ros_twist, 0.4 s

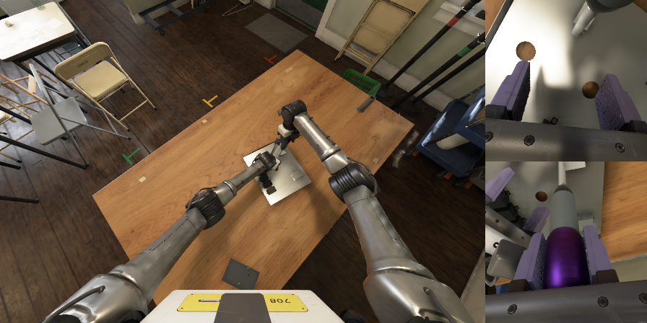R 593 -216 195, -20 -9 -98, 48 -88 -1, 36. L 547 -161 72, 43 -34 -84, -63 -77 0, 70. Base. Head 0 69. Camera 216 0 883, 36 0 -93, 0 -100 0

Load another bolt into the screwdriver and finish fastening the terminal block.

right_twist: {linear: {x: -0.002, y: -0.004, z: 0.025}, angular: {x: 0.00, y: 0.00, z: 0.00}}
right_gripper: {position: 0.000}
left_twist: {linear: {x: 0.000, y: 0.000, z: 0.000}, angular: {x: 0.00, y: 0.00, z: 0.00}}
left_gripper: {position: 0.070}
cmd_vel: {linear: {x: 0.000, y: 0.000}, angular: {z: 0.000}}
head: {pan: 0.00, tilt: 0.00}
